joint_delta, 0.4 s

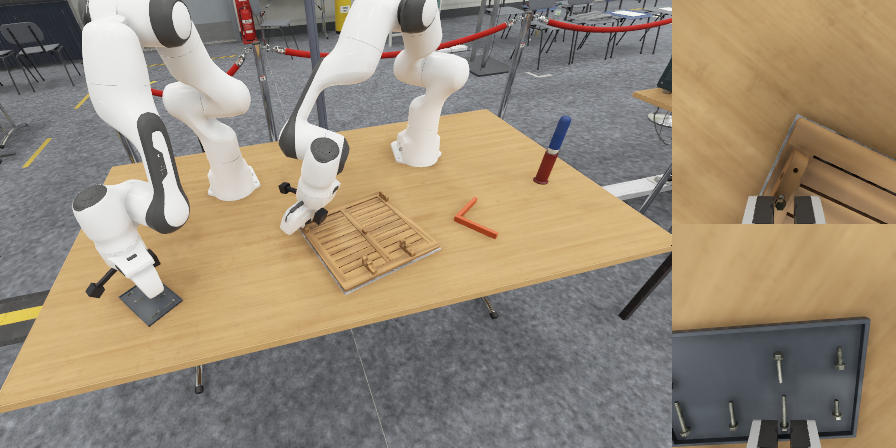R joints -13 25 -12 139 18 17 -165, 484 -584 795, 0 0 -100, -82 -57 0, 7. L joints 52 34 3 115 34 35 66, 379 -144 818, -26 -22 -94, -64 76 0, 12. Camera 1155 -205 1467, -74 14 -65, 23 97 -5

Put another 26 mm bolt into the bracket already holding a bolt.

R485523518496508480485501 L505463493510486525520500
